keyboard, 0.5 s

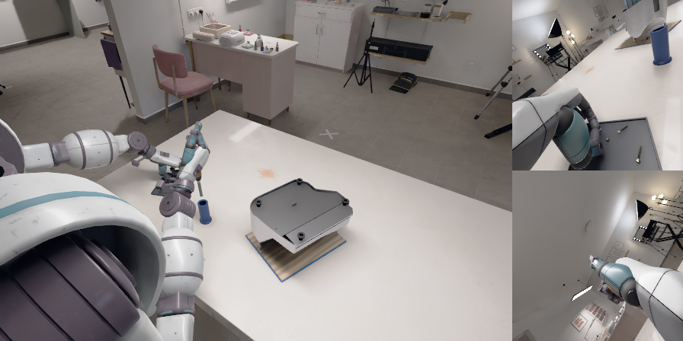R -250 529 845, -47 -30 83, 87 -30 38, 0, tips 84 118 98, 32 62 95, 7 61 90. L -372 883 1021, 10 99 -3, -97 9 -23, 0, tips 24 -49 132, 28 -65 135, 9 -55 84. Base. Camera 884, -1 63 78, 100 1 0

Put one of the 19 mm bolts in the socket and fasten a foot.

L> r11
